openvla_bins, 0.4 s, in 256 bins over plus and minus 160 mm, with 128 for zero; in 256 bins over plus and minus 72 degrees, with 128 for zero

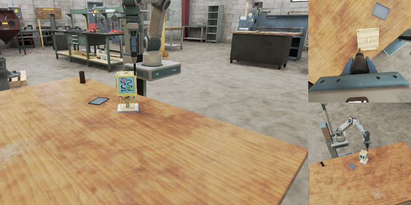R -100 -264 1108, 1 94 34, -11 -34 93, 37. Base. Camera 1231, 0 -94 -35

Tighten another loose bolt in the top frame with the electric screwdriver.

127 121 139 117 128 128 63 128 128 128
